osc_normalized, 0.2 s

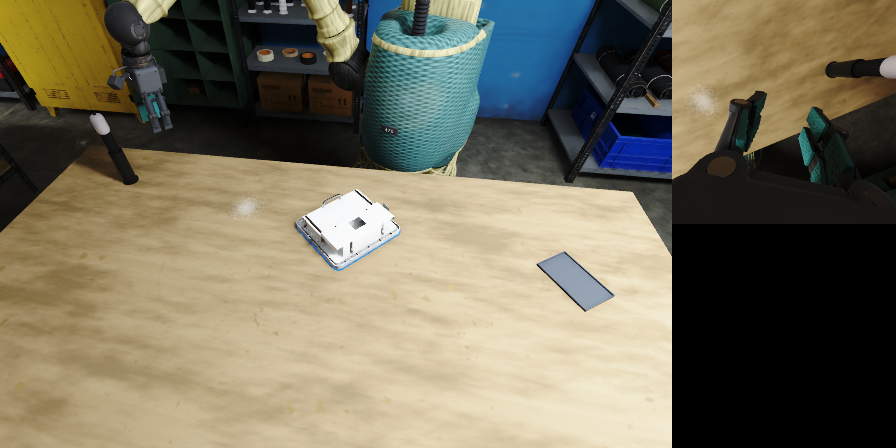R 713 -463 238, 6 -8 -99, -31 -95 6, 56. Base. Camera 1216 382 750, -59 -34 -73, -50 87 -1

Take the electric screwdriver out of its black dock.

[0.057, -0.167, 0.049, 0.023, -0.002, -0.220, 0.01, 0.000, 0.000, 0.000]
